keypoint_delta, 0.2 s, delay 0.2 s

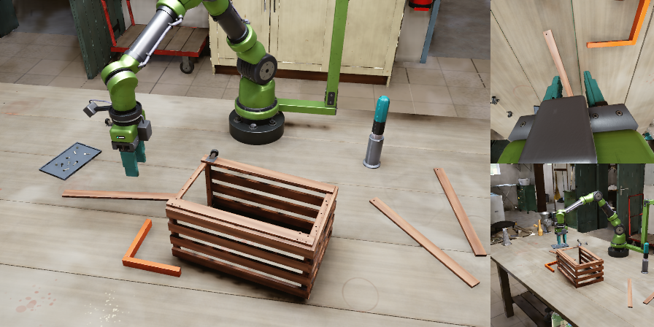R -259 660 861, 0 100 0, -13 0 -99, 44. Camera 805, -1 61 79, 100 1 0

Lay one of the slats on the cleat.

R445563543494500500503500500
